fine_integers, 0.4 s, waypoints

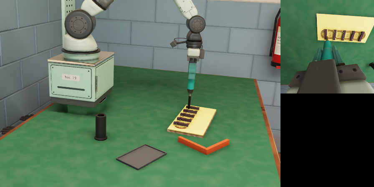R 460 100 173, 1 2 -100, 12 -99 -1, 34. Camera 577 -1385 552, -21 93 -31, 97 24 4
46019,9967,17333,-31211,-1843,-111,3411

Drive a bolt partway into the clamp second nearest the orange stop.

45125,3812,16220,-27428,-1549,-1112,32
